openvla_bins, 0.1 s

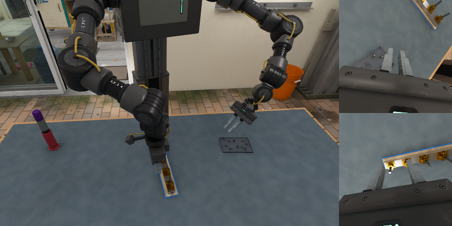R -49 190 769, -1 78 63, -25 -61 75, 52. L 271 69 946, -59 74 31, -63 -67 39, 15. Camera 777, 1 -77 -64

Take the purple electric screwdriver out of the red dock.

112 119 129 128 126 127 120 135 128 134 144 125 105 34
